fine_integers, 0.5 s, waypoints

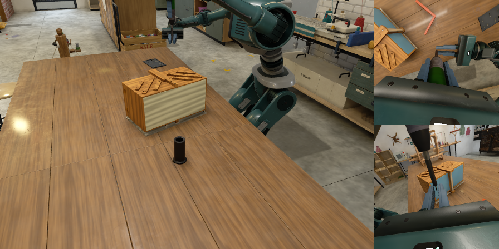R 430 -71 1000, 10 99 -14, 100 -10 0, 11. L 432 -61 1125, 0 0 -100, -34 -94 0, 31. Base. Camera 505 1301 1373, -9 -84 -53, -99 11 0
42983,-7094,99979,-13876,-12571,-12054,1073,43160,-6122,112519,-30929,5418,-28,3110,0,0,0

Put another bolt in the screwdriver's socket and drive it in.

42963,-7900,99099,-13864,-12558,-12052,1074,43119,-5876,115810,-30926,5406,-40,149,-1,-1,0
